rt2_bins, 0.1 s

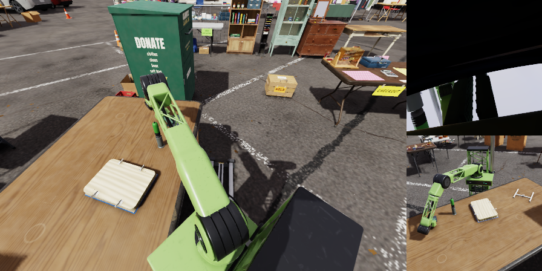R 818 -319 11, -91 -9 -40, 9 -100 0, 7. Base. Camera -2 138 790, 51 -49 -71, -70 -72 0

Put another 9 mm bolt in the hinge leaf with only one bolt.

0 128 128 128 128 128 128 255 128 128 128
